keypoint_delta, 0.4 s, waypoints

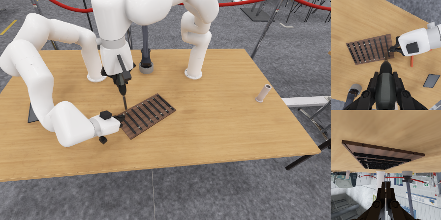R -179 661 489, 50 52 70, -82 3 57, 2. L -150 440 519, 0 100 2, -88 1 -48, 30. Camera 1514, 4 77 64, 100 -6 0

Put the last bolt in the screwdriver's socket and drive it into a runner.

R512494511498498504506497499 L500499500526500514474500486
